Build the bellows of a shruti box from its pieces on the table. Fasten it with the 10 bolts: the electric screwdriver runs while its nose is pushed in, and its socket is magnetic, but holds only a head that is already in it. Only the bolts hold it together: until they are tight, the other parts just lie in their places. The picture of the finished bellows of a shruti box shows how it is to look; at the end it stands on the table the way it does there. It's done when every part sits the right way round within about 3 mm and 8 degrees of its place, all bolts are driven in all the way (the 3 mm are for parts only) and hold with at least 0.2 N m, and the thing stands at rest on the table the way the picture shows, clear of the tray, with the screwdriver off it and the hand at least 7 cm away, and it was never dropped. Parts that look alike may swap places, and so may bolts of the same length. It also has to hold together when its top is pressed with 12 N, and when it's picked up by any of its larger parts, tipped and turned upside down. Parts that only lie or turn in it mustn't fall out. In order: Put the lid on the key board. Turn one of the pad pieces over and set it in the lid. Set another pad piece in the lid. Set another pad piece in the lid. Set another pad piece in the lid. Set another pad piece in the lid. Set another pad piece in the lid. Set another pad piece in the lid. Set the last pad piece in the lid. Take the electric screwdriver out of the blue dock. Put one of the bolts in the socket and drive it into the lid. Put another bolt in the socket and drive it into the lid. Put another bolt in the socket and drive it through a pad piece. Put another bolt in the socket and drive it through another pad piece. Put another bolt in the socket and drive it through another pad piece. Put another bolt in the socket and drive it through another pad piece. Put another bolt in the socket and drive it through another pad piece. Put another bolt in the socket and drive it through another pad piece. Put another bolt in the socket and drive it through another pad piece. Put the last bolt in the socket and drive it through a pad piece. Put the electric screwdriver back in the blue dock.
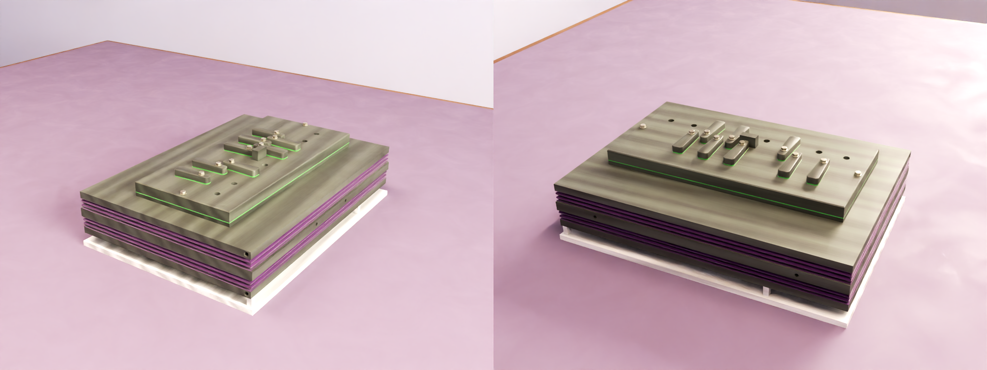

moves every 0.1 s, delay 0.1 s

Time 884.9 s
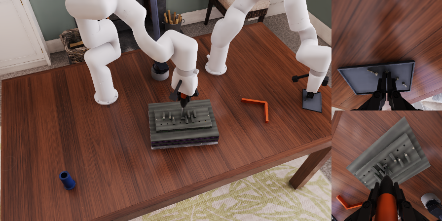C550 R516721451501600499414502551029e424634500 L690770505514599494541500591002e610647548

hold
hold
R498506501
hold
hold
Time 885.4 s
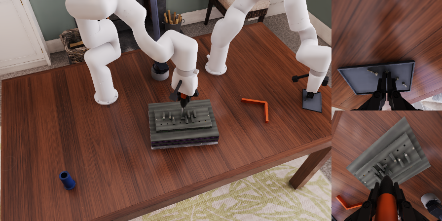C550 R516721451501600499414502551029e424634500 L690770505514599494541500591002e610647548

R498506501
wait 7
R498506501
hold
hold
hold
hold
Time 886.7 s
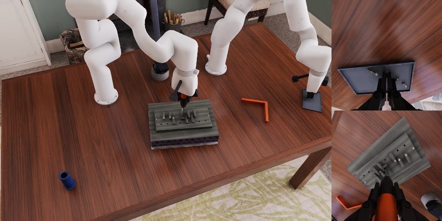C550 R516721451501600499414502551029e424634500 L690770505514599494541500591002e610647548

hold
hold
hold
hold
hold
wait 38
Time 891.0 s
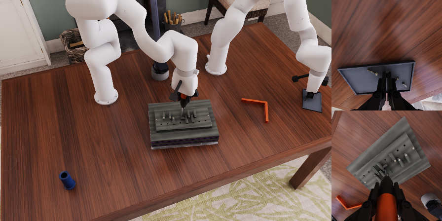C550 R516721451501600499414501551029e424634500 L690770505514599494541500591002e610647548

hold
hold
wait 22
R498504501 L500498500
R499502500 L498494499
R500499499 L494487498499499501500e493494509
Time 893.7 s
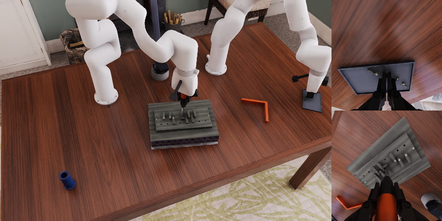C550 R516721451501600499414502551029e424634500 L690770505514599494541500591002e610647548

R501496498 L487482496499498503500
R501490497500499500500 L476479493498497507500
R502482494500496500500 L463480486497496510500
R506471487499490500500 L455483484496494512500
R510469482500485501500 L450485481496494513500
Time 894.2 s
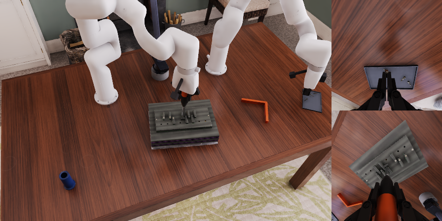C550 R517716449501600499412501547029e424634500 L678760501505599490535507593002e602642551

R511468477500482501500 L449487480496494514500
R512469476500481500500 L447488479496493515500
R509478483500486500500 L448490479497493515500
R505488490500491500500 L448491478497494515500
R502494495 L447490478497494515500
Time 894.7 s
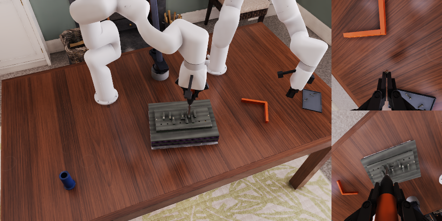C550 R522703440500600499402500522029e429635493 L654755491485597483522520596002e591637552

R501497498 L449491480498493514500
L448490479498494515500
L449490479498494515500
L449491480499494515500
L447492480499494515500
